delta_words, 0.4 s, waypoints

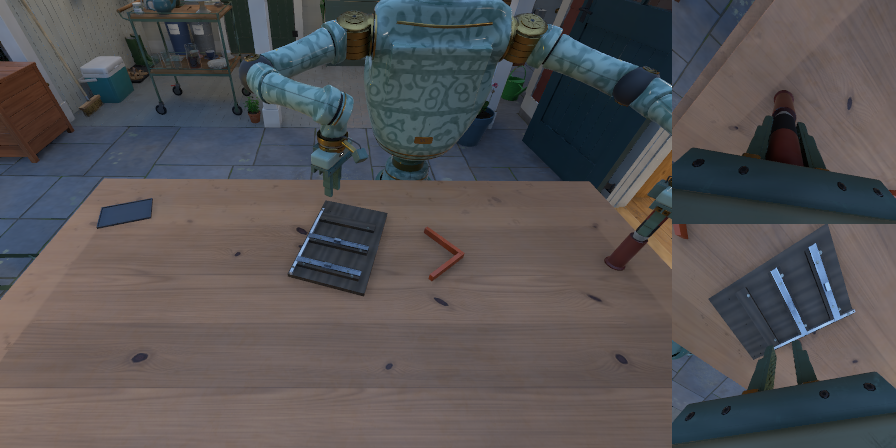R -4 507 660, 0 100 1, -52 1 -85, 24. L 767 551 570, 0 100 -1, -83 0 -56, 32. Base. Camera 690, 1 69 72, 100 -1 0

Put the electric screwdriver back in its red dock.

R right 0 L near 1 open 32 B500500500
